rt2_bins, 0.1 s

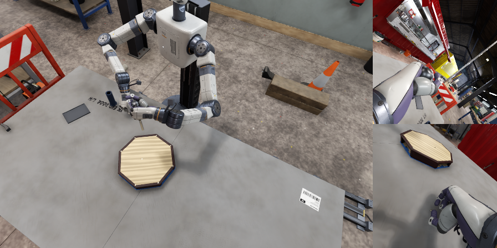R 510 23 14, -11 13 -98, 77 64 0, 4, tips 18 33 106, 18 61 107, 6 44 74, -10 40 65, -22 39 58. L 610 238 413, -10 -99 8, -99 9 -14, 0, tips 36 -63 103, 20 -36 70, 5 -34 70, -9 -31 65, -21 -29 64. Base. Camera 856 764 1048, -42 -34 -84, -68 73 5

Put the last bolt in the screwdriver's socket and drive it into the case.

0 128 128 133 128 128 128 244 128 128 128 128 128 128 128 128 128 128 128 128 128 128 128 128 128 128 128 128 128 255 128 128 128 128 128 128 128 128 128 128 128 128 128 128 128 128 128 128
